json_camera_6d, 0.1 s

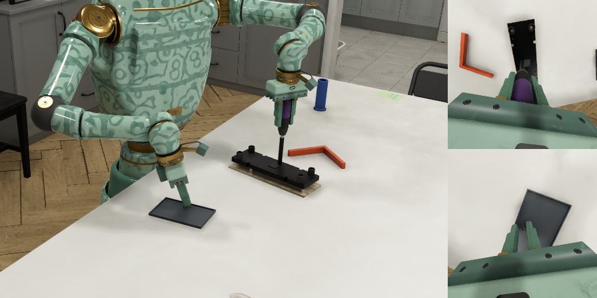R -100 130 1660, 26 85 47, 18 43 -88, 17. L 169 -79 1787, -4 91 42, -87 17 -47, 30. Base. Camera 851, 5 -91 -42
{"right": {"position": [-0.100, 0.130, 1.660], "rotation": [0.949, -0.313, 0.042, 0.181, 0.432, -0.884], "gripper": 0.017}, "left": {"position": [0.169, -0.079, 1.787], "rotation": [0.496, 0.384, -0.779, -0.867, 0.175, -0.467], "gripper": 0.030}, "base": [0.000, 0.000, 0.000]}

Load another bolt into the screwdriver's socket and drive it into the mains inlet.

{"right": {"position": [-0.100, 0.135, 1.662], "rotation": [0.949, -0.311, 0.042, 0.181, 0.432, -0.884], "gripper": 0.015}, "left": {"position": [0.169, -0.074, 1.789], "rotation": [0.497, 0.386, -0.777, -0.867, 0.173, -0.468], "gripper": 0.000}, "base": [0.000, 0.000, 0.000]}
